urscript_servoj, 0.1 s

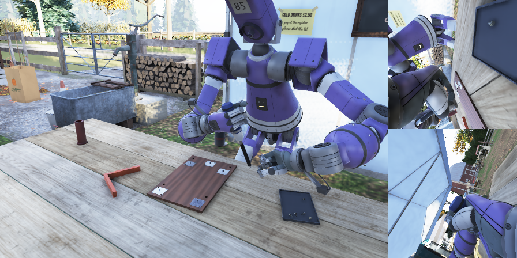R joints 62 7 -32 90 122 -49 23, 472 131 286, -56 73 40, 81 58 7, 0, tips 35 64 102, 20 38 68, 6 37 67, -10 34 62. L joints 75 56 -52 86 131 -82 -169, 474 165 79, 37 -80 -46, 92 38 9, 0, tips 18 -40 105, 19 -54 107, 7 -44 69, -10 -41 62. Torso joints 354. Base. Camera 1186 430 498, -77 -54 -35, -58 82 0
servoj([1.0866, 0.1135, -0.5531, 1.5740, 2.1229, -0.8515, 0.4045]) # right
rq_move(255) # right
set_thumb([0.035, 0.064, 0.102]) # right
set_index([0.020, 0.038, 0.068]) # right
set_middle([0.006, 0.037, 0.067]) # right
set_ring([-0.010, 0.034, 0.062]) # right
servoj([1.3060, 0.9782, -0.9050, 1.5037, 2.2924, -1.4370, -2.9451]) # left
rq_move(255) # left
set_thumb([0.018, -0.040, 0.105]) # left
set_index([0.019, -0.054, 0.107]) # left
set_middle([0.007, -0.044, 0.069]) # left
set_ring([-0.010, -0.041, 0.062]) # left
set_torso([0.354])
set_base([0.000, 0.000, 0.0000])

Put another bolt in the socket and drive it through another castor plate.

servoj([1.0824, 0.2005, -0.5750, 1.6508, 2.0846, -0.8688, 0.4423]) # right
set_thumb([0.035, 0.066, 0.102]) # right
set_index([0.020, 0.045, 0.058]) # right
set_middle([0.006, 0.044, 0.058]) # right
set_ring([-0.011, 0.044, 0.054]) # right
servoj([1.2952, 0.9958, -0.8968, 1.5122, 2.3000, -1.4347, -2.9485]) # left
rq_move(243) # left
set_thumb([0.017, -0.033, 0.106]) # left
set_index([0.018, -0.061, 0.108]) # left
set_middle([0.007, -0.044, 0.071]) # left
set_ring([-0.010, -0.040, 0.066]) # left
set_base([0.000, 0.000, 0.0001])
